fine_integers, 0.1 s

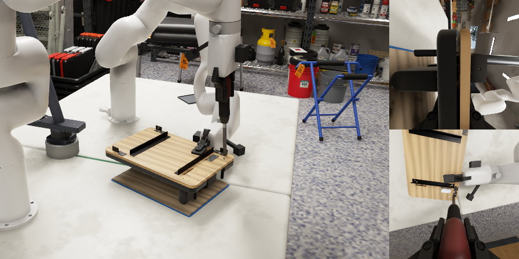R 506 -32 288, 7 7 -100, 21 97 8, 34. L 447 -20 83, -14 -99 -2, -1 -2 100, 24. Camera 670 -1010 610, -22 89 -40, 96 26 5
50574,-3246,28813,3312,30576,1120,3359,44729,-1965,8309,15854,-1174,-1025,2432

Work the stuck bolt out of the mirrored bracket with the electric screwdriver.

51036,-3837,28814,-158,31024,1301,76,44429,-2213,7671,16215,-1104,-998,27
